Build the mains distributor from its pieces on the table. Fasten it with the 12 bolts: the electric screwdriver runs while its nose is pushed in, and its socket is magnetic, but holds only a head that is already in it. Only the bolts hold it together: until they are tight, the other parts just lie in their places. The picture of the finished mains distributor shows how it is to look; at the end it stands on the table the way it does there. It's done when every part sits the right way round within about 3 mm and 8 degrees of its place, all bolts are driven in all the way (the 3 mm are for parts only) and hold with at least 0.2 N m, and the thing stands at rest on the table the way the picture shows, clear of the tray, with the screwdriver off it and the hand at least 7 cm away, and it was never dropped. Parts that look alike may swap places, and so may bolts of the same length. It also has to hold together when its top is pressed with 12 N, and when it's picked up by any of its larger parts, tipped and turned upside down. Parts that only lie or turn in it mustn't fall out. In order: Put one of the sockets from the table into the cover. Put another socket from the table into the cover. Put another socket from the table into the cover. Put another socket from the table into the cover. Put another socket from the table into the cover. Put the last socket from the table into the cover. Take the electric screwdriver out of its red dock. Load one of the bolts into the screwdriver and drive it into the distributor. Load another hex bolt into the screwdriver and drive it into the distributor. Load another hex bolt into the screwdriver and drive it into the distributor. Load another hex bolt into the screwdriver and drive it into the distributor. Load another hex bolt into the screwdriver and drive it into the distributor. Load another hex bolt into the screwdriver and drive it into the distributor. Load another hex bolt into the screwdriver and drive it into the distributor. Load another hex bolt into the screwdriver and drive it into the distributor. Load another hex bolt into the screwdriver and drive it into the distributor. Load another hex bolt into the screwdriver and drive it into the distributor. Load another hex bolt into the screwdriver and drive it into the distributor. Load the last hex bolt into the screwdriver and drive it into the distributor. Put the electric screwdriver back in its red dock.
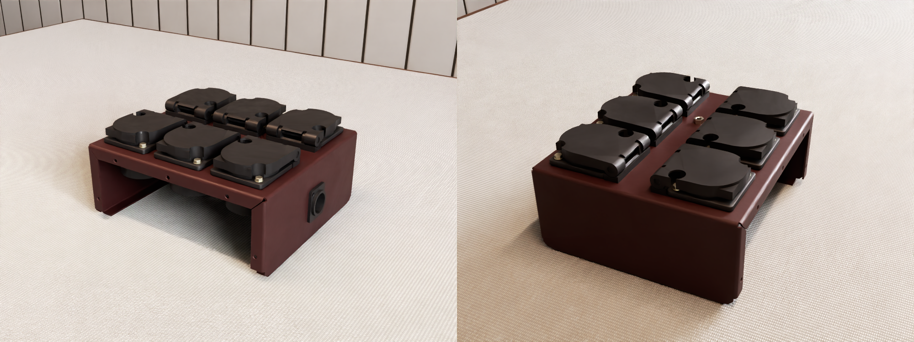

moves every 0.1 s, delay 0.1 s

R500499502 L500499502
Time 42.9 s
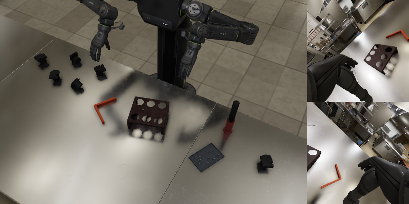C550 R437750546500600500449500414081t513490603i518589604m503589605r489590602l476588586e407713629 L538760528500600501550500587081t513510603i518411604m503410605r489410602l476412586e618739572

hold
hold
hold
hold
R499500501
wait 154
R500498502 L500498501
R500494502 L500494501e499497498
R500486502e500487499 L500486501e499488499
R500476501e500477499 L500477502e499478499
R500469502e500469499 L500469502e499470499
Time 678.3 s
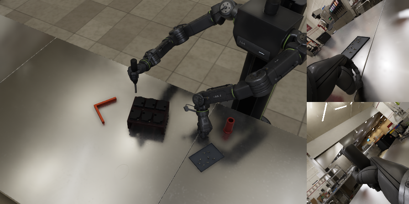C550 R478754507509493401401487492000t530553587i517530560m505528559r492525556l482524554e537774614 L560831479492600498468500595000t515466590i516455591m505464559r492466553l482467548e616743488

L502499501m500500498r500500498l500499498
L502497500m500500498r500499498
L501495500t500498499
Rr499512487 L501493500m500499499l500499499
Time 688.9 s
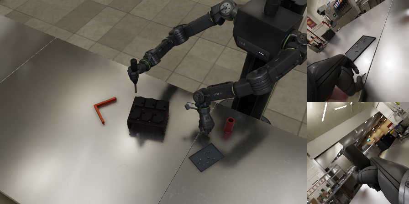C550 R478754507509493401401487492000t530553586i516530560m505528559r493525556l482524554e537774614 L562827481493600497462500592001t515471591i515451592m505463562r492466555l482467550e616739488

Rt498503499 L497501498500507501500
Rm500509489 L497502497500507500500
Rt498503498 L497503497500506500500
Rt498504498 L498506498
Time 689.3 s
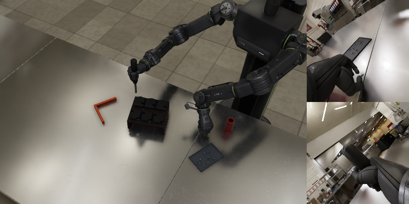C550 R478754507509493401401487492000t529553587i516530560m505528559r493525556l482524554e537774614 L560828480492600498469500595001t515471591i515451592m505463562r492466555l482467550e616740487

Rt498504497 L500507499
Rt499503498 L501506500e501510501
Rt499502499 L502503500
L502502500
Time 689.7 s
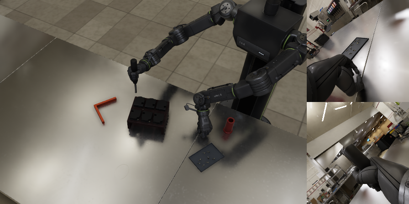C550 R478754507509493401401487492000t529554586i516530560m505528559r493525556l482524554e537774614 L559830479492600498472499596001t515471591i515451592m505463562r492466555l482467550e616741488

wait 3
Rt499503498
hold
Rt499504498
Rl499510484
Rm499509489
Li499500500
Rt498504497
L501500500t499499500
Rt498505497 Lt500496500i501504500
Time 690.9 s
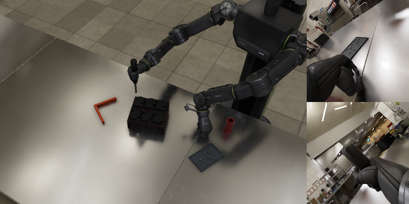C550 R478754507509493401401487492000t529554586i516530560m504528559r493525556l482524554e537774614 L560831479492600498472500596001t515471590i515451592m505463562r492466555l482467550e617743488

Ri501508487m500509489 Lt500495500i501505500
hold
Lt500497500i500504500
Lt500501500i500501500
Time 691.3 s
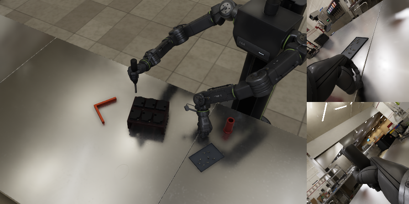C550 R478754507509493401401487492000t529554586i516530560m504528559r493525556l482524554e537774614 L560831479492600498472500596000t515466590i516455592m505463562r492466555l482467550e616743488

Rt498505497 Lt500498498i500503498m500500499
Lt501497498m500500497r500500498l501500498
Lt501496498i501504498
L502500500m500500497r500500497
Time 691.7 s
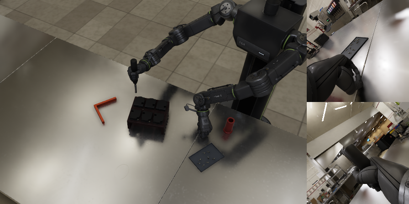C550 R478754507509493401401487492000t529554586i516530560m504528559r493525556l482524554e537774614 L559831479492600498472499596000t515466590i516456591m505463560r492466554l482467549e616743488

Lm500500497l500500498
Lt500495498i500505498r500500498
Rm500509489 Lm500500497r500500498l500500498
L501499500t500496498i500504498r500500498l500500498
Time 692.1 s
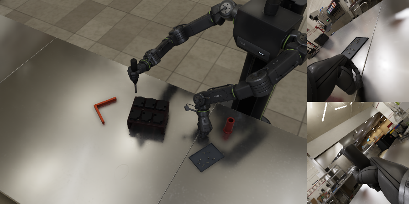C550 R478754507509493401401487492000t529554586i516530560m504528559r493525556l482524554e537774614 L560831479492600498472500596000t515466590i516456591m505463557r492466551l482467547e616743488

Ri502507487 L501498501t500497498i500503498m500500498r500500498
L502497501t500497499r500499498l500499499
L502495500t500498499i500502499
Rt499502499 L502494500
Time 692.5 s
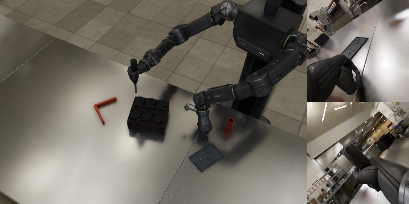C550 R478754507509493401401487492000t529554586i517530560m505528559r493525556l482524554e537774614 L560830479492600498472499596000t515466590i516456591m505463555r492466549l482466545e616742488

Rt499501499 L501494500m500500501r500499500
Lr500500501
Rt499501499 L501497500m500500502l500500501
hold
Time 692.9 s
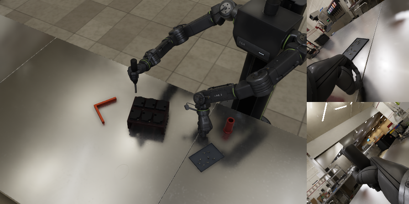C550 R478754507509493401401487492000t530553586i517530560m505528559r493525556l482524554e537774614 L559829479492600498472500596000t515466590i516456591m505463555r492465549l482466545e617741487

hold
Lr500500501
hold
hold
hold
Lm500500501
hold
hold
Ri501508488
hold
hold
hold
Rr498512488
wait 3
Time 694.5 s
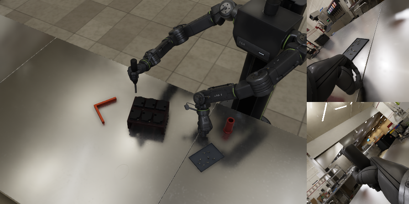C550 R478754507509493401401487492000t530553586i517530560m505528559r492525556l482524554e537774614 L559829479492600498472500596000t515466590i516456591m505463557r492465551l482466546e617741487

hold
Ll500500501
Rr499512487
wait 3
Lt500499500
hold
hold
Lt500498499
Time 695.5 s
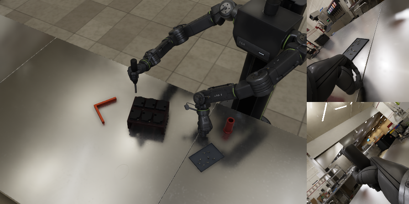C550 R478754507509493401401487492000t530553586i517530560m505528559r493525556l482524554e537774614 L559829479492600498472500596000t514467590i516456592m505463557r492465551l482466546e617741487

Ri500508488
hold
L502498500
Rt499503499 L502496500500497500500
Ri501508488 L502494500500494500500
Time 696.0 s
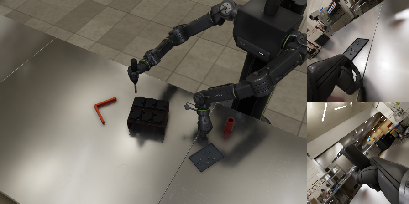C550 R478754507509493401401487492000t529553586i516530560m505528559r493525556l482524554e537774614 L559829479492600498472500596000t514466590i516456592m505463557r492465551l482466546e617741487

L502495500500490500500
Rt499503499 L502498500500489500500
L501502501500490500500
Rt499504498 L501505501500492500500
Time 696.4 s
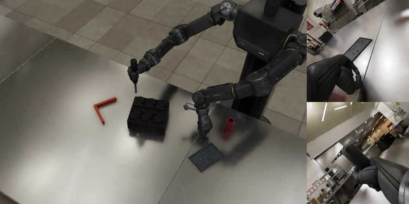C550 R478754507509493401401487492000t529553587i516530560m505528559r493525556l482524554e537774614 L560827479492600498464499593000t514466590i516456592m505463557r492465551l482466546e616742488

Rr499512486 L501507501
Ri502508487 L501507500
Rt498504497l500511484
Lt500499500
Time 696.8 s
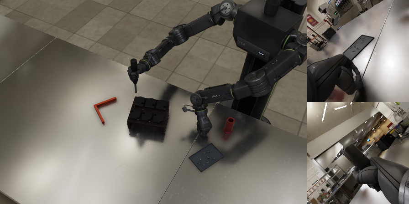C550 R478754507509493401401487492000t530554587i516530560m505528559r493525556l482524554e537774614 L559829479493600497457499591000t514466590i516456592m505463557r492465551l482466546e615744490

Rt499503498 Lt500499500i500501500
Rt499501499 Lt500501500i500499500
Lt500502500i500498500
Lt500503500i500497500
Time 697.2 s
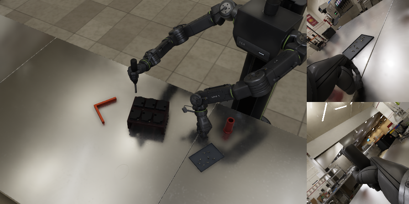C550 R478754507509493401401487492000t530554586i517530560m505528559r493525556l483524554e537774614 L559830479493600497457500590000t514467590i516455592m505463557r492465551l482466546e615745490

Rl499510484 Lt500505500i499495500m500500502r500500502l500500501
Rr498512487 Li499495500m500501503
Lm500501503l500500501
Lm500500502r500501503l501501503
